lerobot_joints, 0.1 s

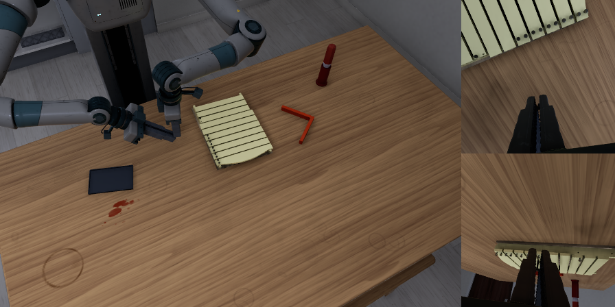R joints 70 42 -96 116 -122 28 13, 569 0 78, 27 74 -62, -94 34 0, 8. L joints 73 18 -77 99 -106 99 148, 575 20 98, 0 0 -100, 94 -34 0, 6. Torso joints 676. Base. Camera 1363 -197 1133, -50 27 -82, 46 89 2
{"right_j1.pos": 70.0, "right_j2.pos": 42.2, "right_j3.pos": -95.6, "right_j4.pos": 115.6, "right_j5.pos": -122.2, "right_j6.pos": 28.3, "right_j7.pos": 12.7, "right_grip.pos": 6, "left_j1.pos": 72.6, "left_j2.pos": 17.9, "left_j3.pos": -77.3, "left_j4.pos": 99.2, "left_j5.pos": -105.6, "left_j6.pos": 99.4, "left_j7.pos": 148.4, "left_grip.pos": 5, "t1.pos": 675.7, "forward.pos": 0.0, "left.pos": 0.0, "turn_left.pos": 0.0}

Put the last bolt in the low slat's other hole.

{"right_j1.pos": 69.9, "right_j2.pos": 42.9, "right_j3.pos": -95.6, "right_j4.pos": 116.2, "right_j5.pos": -122.5, "right_j6.pos": 28.3, "right_j7.pos": 12.6, "right_grip.pos": 8, "left_j1.pos": 72.7, "left_j2.pos": 17.8, "left_j3.pos": -77.3, "left_j4.pos": 99.3, "left_j5.pos": -105.6, "left_j6.pos": 99.4, "left_j7.pos": 148.4, "left_grip.pos": 3, "t1.pos": 675.7, "forward.pos": 0.0, "left.pos": 0.0, "turn_left.pos": 0.0}
